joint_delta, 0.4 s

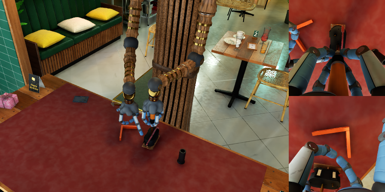R joints 11 9 -46 73 7 -80 -124, 523 -17 88, 0 1 -100, -92 40 0, 5, tips 0 -13 163, 145 0 159, 0 12 163, -146 0 157. L joints 4 -1 -15 95 0 -94 -24, 522 153 179, 0 0 -100, -82 57 0, 24, tips 0 25 178, 21 1 177, -1 -19 177, -22 -3 177. Torso joints 703. Base. Camera 1623 719 1267, -70 -40 -58, -52 85 4

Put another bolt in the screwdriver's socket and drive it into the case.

R501498500503499499499499t500500500i502500499m500500500r500500500 L500493501512499501498485t500473484i466499477m500534476r534503477 B500500500
